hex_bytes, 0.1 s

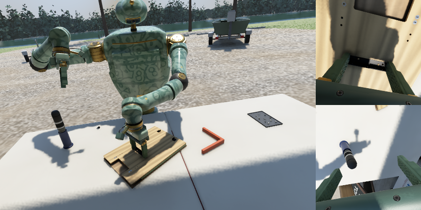R -437 210 724, -1 91 -42, 55 -35 -76, 110. L -127 500 588, 0 100 0, -68 0 74, 71. Base. Camera 534, -4 44 90, 100 9 0

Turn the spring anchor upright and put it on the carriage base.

80080080080080080000080080080080080080043A800800800
